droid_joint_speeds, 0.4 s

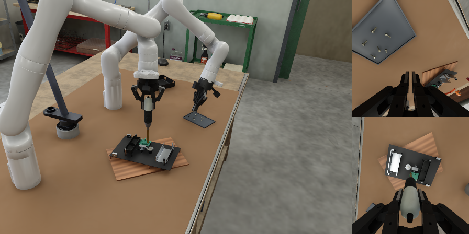R joints 47 27 1 83 1 71 -118, 405 11 248, 2 -2 -100, -95 -31 -1, 31. L joints -10 46 6 84 -27 72 -3, 530 325 107, -19 -44 -88, 55 -79 27, 6. Camera 830 -972 829, -25 82 -51, 94 33 6

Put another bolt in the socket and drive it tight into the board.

[0.00, 0.00, 0.00, 0.00, 0.00, 0.00, 0.00, 0.76, 0.13, -0.01, 0.34, 0.02, -0.15, -0.11, -0.97, 0.90]
